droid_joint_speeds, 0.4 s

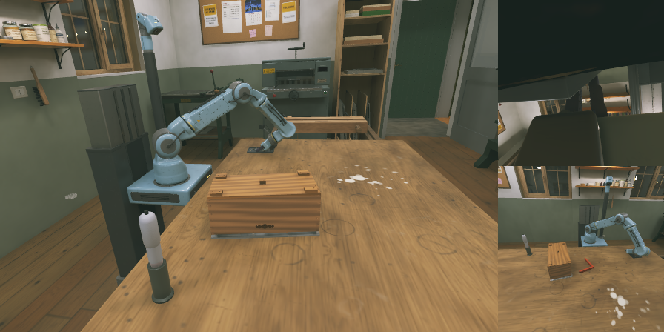R joints -34 57 0 80 0 107 -6, 409 371 17, -80 12 -59, -15 -99 0, 10. Torso joints 404. Base. Camera 661 -1092 479, -20 91 -35, 98 19 -5

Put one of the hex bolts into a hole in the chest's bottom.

[0.00, 0.01, 0.00, 0.00, 0.00, 0.01, 0.00, 0.92, 0.000, 0.000, 0.000, 0.000]
